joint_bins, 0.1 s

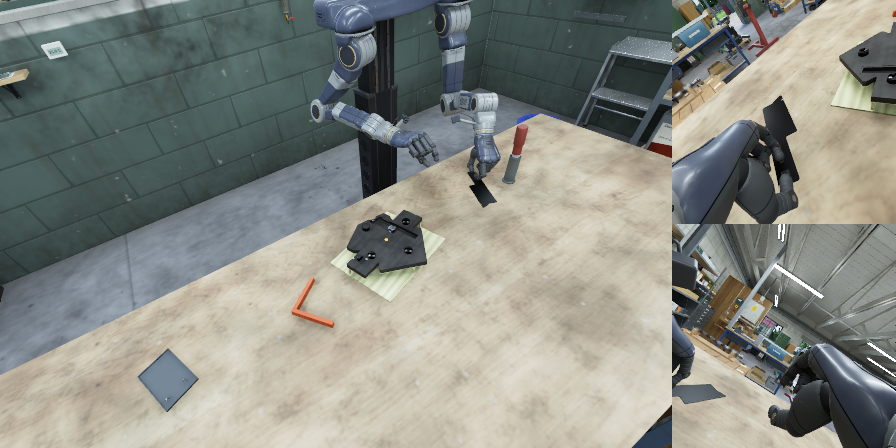R joints -22 -34 20 124 45 -7 -30, 429 -185 247, 73 16 -66, 66 6 75, 17, tips 15 24 124, 15 69 125, 7 44 74, -10 40 66, -21 39 60. L joints -9 15 -18 95 10 -73 9, 464 -12 126, -9 -16 -98, -93 38 3, 10, tips 17 -30 106, 18 -64 108, 6 -45 62, -10 -44 56, -22 -42 51. Torso joints 649. Base. Camera 1061 -827 829, -67 30 -68, 51 85 -12

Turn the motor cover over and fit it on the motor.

106 121 130 117 116 160 145 0 129 137 125 130 120 124 128 128 128 128 128 127 128 128 127 130 134 129 130 137 118 117 0 128 128 128 128 128 128 128 128 128 128 128 128 128 128 128 128 128 128 128
